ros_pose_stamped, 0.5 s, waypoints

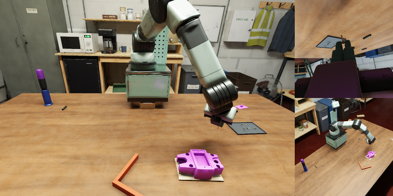R 390 278 861, -47 44 -76, -68 -74 0, 6. Camera 877 -56 1187, -91 6 -41, 5 100 3
pose: {position: {x: 0.3897, y: 0.2779, z: 0.8610}, orientation: {x: -0.875, y: 0.340, z: 0.319, w: 0.127}}
gripper: {position: 0.0061}

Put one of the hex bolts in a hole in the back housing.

pose: {position: {x: 0.4598, y: 0.1723, z: 0.8728}, orientation: {x: -0.702, y: 0.435, z: 0.478, w: 0.297}}
gripper: {position: 0.0000}
